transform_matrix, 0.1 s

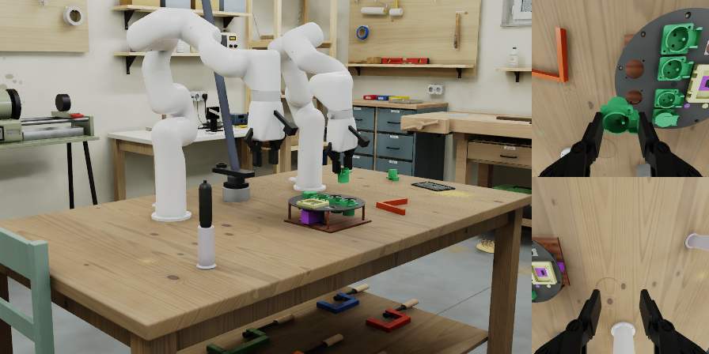R 472 -315 240, 1 -1 -100, -1 -100 1, 52. L 416 84 170, 0 9 -100, -5 -99 -9, 46. Camera 1681 -1496 498, -70 69 -18, 70 72 0
right matrix: 1.000 -0.005 0.005 0.472 -0.005 -1.000 -0.009 -0.315 0.005 0.009 -1.000 0.240; gripper: 0.052
left matrix: 0.999 -0.050 -0.002 0.416 -0.050 -0.994 0.095 0.084 -0.007 -0.095 -0.995 0.170; gripper: 0.046

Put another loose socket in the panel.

right matrix: 1.000 -0.004 0.005 0.472 -0.004 -1.000 -0.007 -0.315 0.005 0.007 -1.000 0.240
left matrix: 1.000 -0.024 -0.004 0.408 -0.023 -0.995 0.095 0.062 -0.006 -0.095 -0.995 0.157; gripper: 0.036
